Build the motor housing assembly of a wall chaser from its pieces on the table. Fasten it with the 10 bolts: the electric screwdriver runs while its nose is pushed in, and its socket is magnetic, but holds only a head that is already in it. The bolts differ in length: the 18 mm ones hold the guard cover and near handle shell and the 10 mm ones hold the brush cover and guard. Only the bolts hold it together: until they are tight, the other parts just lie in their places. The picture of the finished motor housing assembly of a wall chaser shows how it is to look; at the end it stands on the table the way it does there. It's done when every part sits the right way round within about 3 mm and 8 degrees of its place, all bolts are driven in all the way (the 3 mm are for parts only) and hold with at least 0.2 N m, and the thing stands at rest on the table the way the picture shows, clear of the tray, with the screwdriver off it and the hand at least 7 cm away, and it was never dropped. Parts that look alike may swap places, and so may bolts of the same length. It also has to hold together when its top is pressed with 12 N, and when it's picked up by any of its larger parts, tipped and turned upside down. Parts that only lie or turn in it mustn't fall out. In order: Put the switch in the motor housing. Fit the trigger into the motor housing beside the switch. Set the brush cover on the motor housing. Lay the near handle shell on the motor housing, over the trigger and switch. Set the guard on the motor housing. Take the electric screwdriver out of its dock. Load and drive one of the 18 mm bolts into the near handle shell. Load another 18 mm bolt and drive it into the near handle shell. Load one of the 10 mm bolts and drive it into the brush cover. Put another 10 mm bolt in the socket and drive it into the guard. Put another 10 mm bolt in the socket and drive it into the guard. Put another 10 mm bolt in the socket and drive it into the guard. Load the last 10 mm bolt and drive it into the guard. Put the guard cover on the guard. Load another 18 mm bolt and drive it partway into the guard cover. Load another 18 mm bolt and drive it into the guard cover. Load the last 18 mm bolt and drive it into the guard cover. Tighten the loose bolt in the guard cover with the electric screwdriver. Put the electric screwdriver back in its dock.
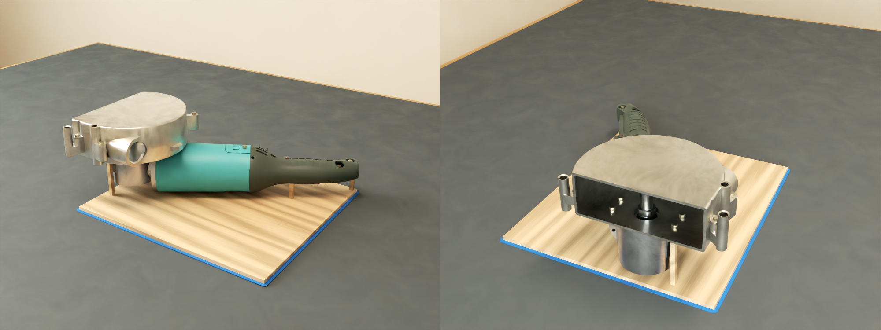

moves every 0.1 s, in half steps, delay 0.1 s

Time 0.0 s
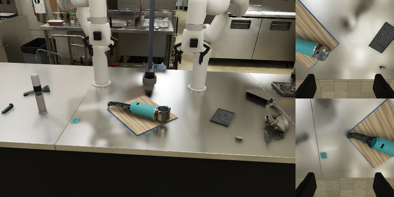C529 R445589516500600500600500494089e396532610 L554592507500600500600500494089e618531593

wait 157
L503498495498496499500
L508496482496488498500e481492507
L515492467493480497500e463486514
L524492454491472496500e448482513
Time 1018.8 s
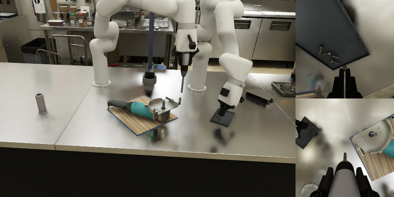C529 R553595517504598481402501482038e455538577 L600654494469593481536493407002e593528578

R552522549500490500500 L490496513492538503500
R536512532 L491496514492536503500
R525508523501496498500 L491496514490536502500
R510506511500496500500 L492496512489536504500
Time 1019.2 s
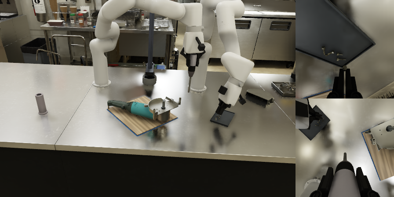C529 R562599526506598481403501476038e460540577 L598653497463592485510487401002e593527579

L490498513489536504500
L490496513489536504500
R500496500 L490496513489536504500
R500498500 L492496512487536505500
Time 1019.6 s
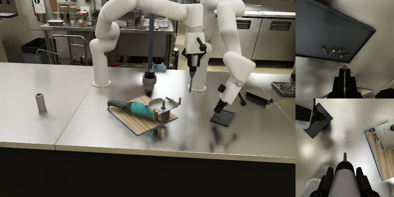C529 R563600527506598481403501474038e460540577 L595652500457589488484479403002e593527579

L492498512487536505500
L491498514487534505500
L492498512487534505500
L494498513486534507500
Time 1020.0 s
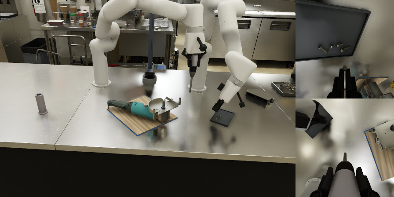C529 R563600527506598481403501474038e460540577 L594652502451587491461469413002e594527579

L492498512486534507500
L490496513486534507500
L490496513486534507500
L492498512483532508500
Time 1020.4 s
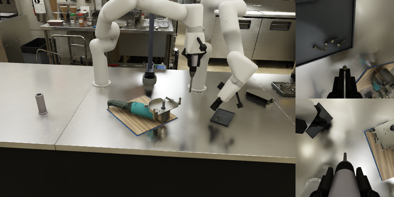C529 R563600527506598481403501474038e460540577 L592651505446584495442459429002e594527578

L492498512483532508500
L491498514483532508500
L490498513481532507500
L491498514482532509500
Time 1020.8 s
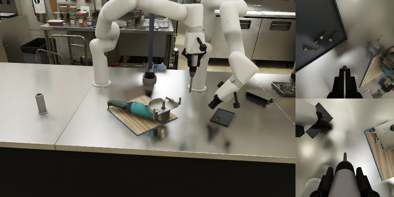C529 R563600527506598481403501474038e460540577 L590651508440580498431447451002e595528578

L491498514482532509500
L492498512481532509500
L490498511481530509500
L492498512481530509500
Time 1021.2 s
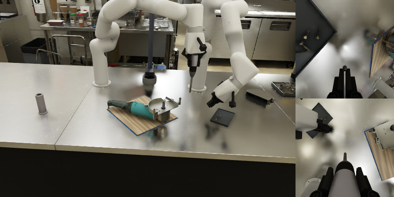C529 R563600527506598481403501474038e460540577 L588650510436576502425438476002e595528577

L492498512480530510500
L491498514480530510500
L491498514480530510500
L492498512480530510500
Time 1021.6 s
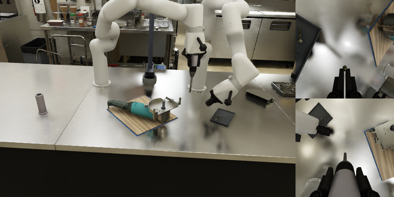C529 R563600527506598481403501474038e460540577 L586650513431572505428431502002e596528575

L492500512479528512500
L490498511477528511500
L492498512477528511500
L490498513476528513500
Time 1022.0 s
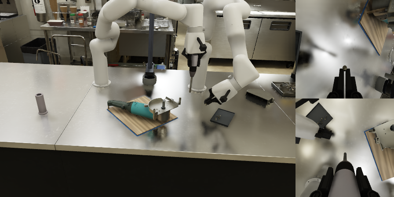C529 R563600527506598481403501474038e460540577 L585650515427568509436428528002e597529574

L491498514476526513500
L491498514476526513500
L492498512476526513500
L492498512476526513500
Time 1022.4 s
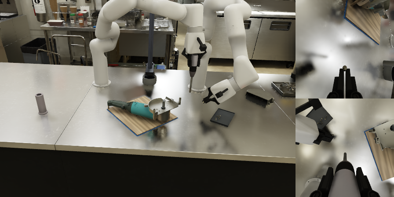C529 R563600527506598481403501474038e460540577 L583649518423563512451430552002e598530572

L490498511474526512500
L490498513476524513500
L491500514475524515500
L494498513475524515500
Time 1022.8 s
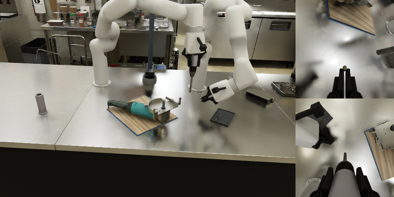C529 R563600527506598481403501474038e460540577 L581649521420558516469437571002e599530570

L492498512474524514500
L490498511474522514500
L491500514475522517500
L489498515475520515500
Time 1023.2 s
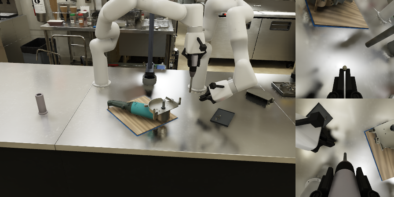C529 R563600527506598481403501474038e460540577 L579649523417552519488450586002e600531568

L485498513476518513500
L474500512482514511500
L465502514488510507500
L460500515494506504500
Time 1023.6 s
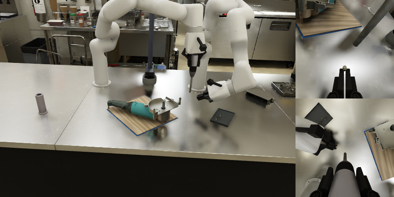C529 R563600527506598481403501474038e460540577 L575649526415547522503463593002e600531567

L460498510
L467500509499500502500
L478500505
L490500502
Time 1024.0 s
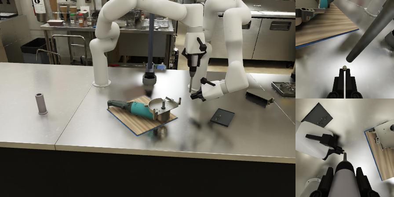C529 R563600527506598481403501474038e460540577 L568649528414547522505465594002e598531569

hold
hold
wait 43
L500496500
L501492498
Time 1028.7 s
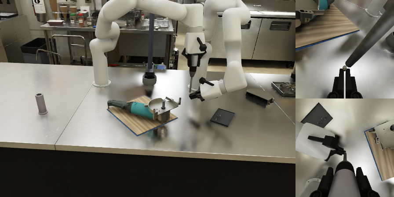C529 R563600527506598481403501474038e460540577 L567648529414546522505465594002e598530569

L501488498
L501488498
L501488498
L500490500
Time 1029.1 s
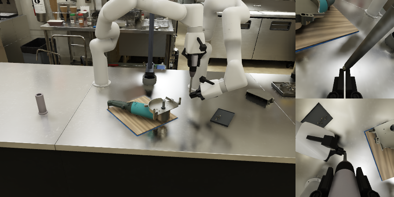C529 R563600527506598481403501474038e460540577 L567646528414547522505466594002e597530571

L500494500
hold
hold
hold
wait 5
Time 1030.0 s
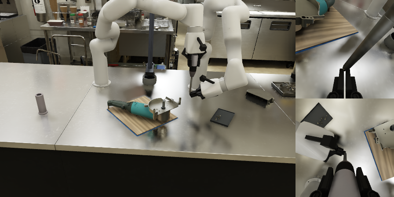C529 R563600527506598481403501474038e460540577 L567645528414547522505466594002e597529572

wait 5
L500496500
L500496500496500500500
L500496500487500500500
L500500500478500501500
L501500498471500502500
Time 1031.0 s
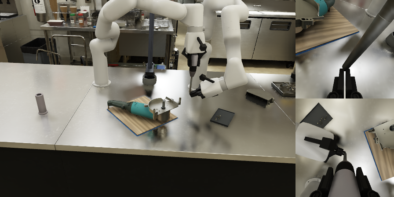C529 R563600527505598481403500474038e460540577 L567645528414548518505474596002e596528575

L501500498469500501500
L499498497473500501500
L499498497478500501500
hold
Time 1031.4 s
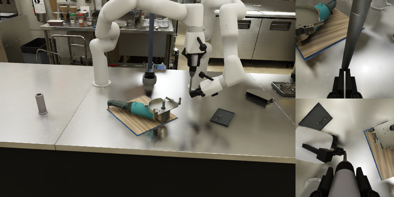C529 R563600527505598481403500474038e460540577 L567645528414551508506493600002e595527580

L500498500496500500500
L500498500
hold
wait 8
R500500500501504498500
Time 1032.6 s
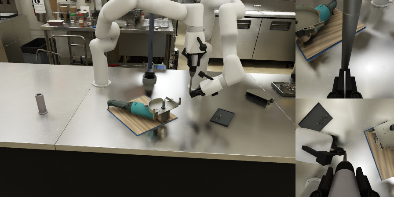C529 R563600527505598481403500474038e460540577 L567645528414551507506495600002e595527581

R498500499501540498500
R497500501500586500500
R498500504500614500500
R498500504500620500500
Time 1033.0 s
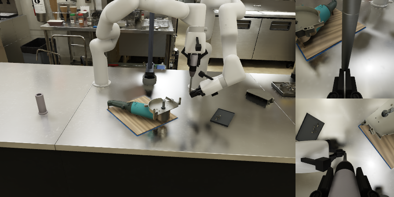C529 R563600527496598481403501526038e466544577 L567645528414551508506495600002e595527581

R498498504500614500500
R499500506500606500500
R500500504500570500500
R501498503500526500500
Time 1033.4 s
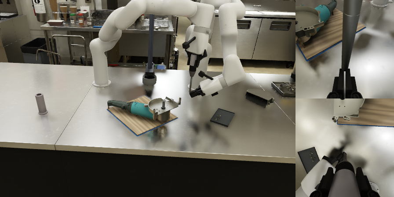C529 R562600528484598488444501583038e476554576 L567645528414551508506495600002e595527581

R500496500500466500500
R501496498501414498500
R502496496503388499500
R501496498502382501500
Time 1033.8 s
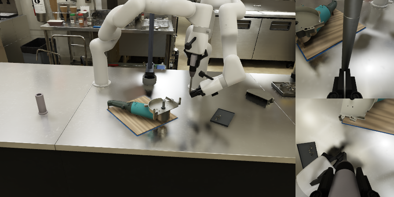C529 R562600527492598482412501547038e469546578 L567645528414550507506495600002e595527580

R502498501500410500500
R499496502500450500500
R500498500500490500500
R499496502500514500500
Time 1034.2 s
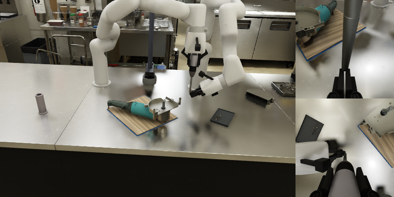C529 R563600527500598480400501507038e463542578 L567645528414551507506495600002e595527581

R500496500502516501500
hold
hold
hold
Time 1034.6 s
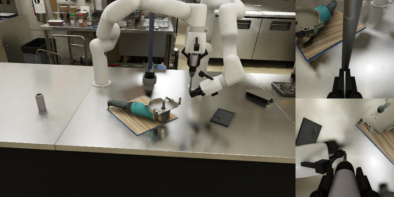C529 R563600527498598480401501514038e465543578 L567645528414551507506495600002e595527581

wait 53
L500502500500500500514
L500502500500500500505
hold
hold
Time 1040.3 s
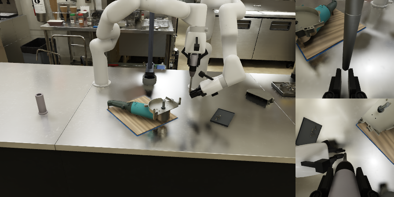C529 R563600527498598481401501514038e465543578 L567645528414551507506495600011e595527580

hold
L503498499
L507496499
L516490499
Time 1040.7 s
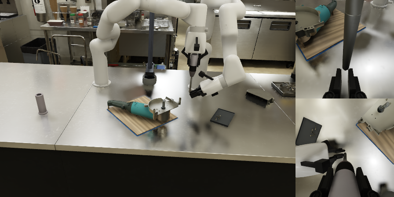C529 R563600527498598481401501514038e465543578 L568645528414551507506495600011e595527580

L525486498
R498498499 L535482496497500496500
R495496496 L537482495496500494504
R490488489 L533484491490502489500
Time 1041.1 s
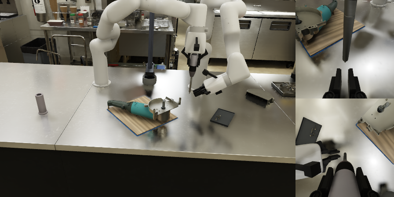C529 R562600527498598481401501514038e464543578 L574641527415553506505497600011e595527584

R482480481 L527492490486504482500
R472470469500498500500 L519498487482506476500
R463462461500496500500 L513502486481508474500
R456456453500496500500 L509504485478510472500
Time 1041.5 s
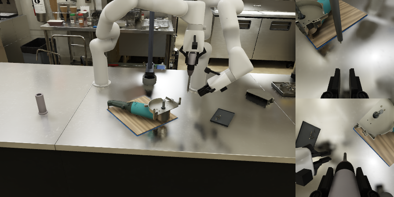C529 R557595521498598481401500513038e461541577 L578640524424565502510508599015e591526592

R454454452501496498500 L511504485479510470500
R451458449500496500500 L511504485479510470500
R448462445500496500500 L511506485479510470500
R450476446500496500500 L511508485480512471500
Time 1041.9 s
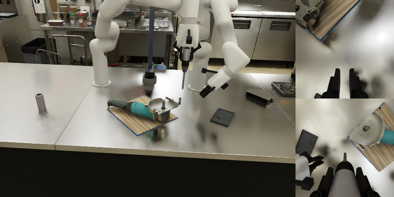C529 R547587510499598481400501510038e457539576 L581641521439579496520520596015e587526601

R451486444500496500500 L512506484480516471500
R451506449 L513504482480518471500
R454522452500496500500 L513506482480518471500
R463534461 L514506480481518474500
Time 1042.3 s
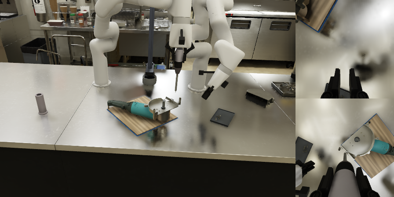C529 R537587500500598481400501507038e452537575 L584643517456589491536527589015e585527605

R471542469 L514506480484520473500
R480542482 L513504482486522474500
R489534490500498500500 L514504480486522474500
R496524498 L516506481487524476500
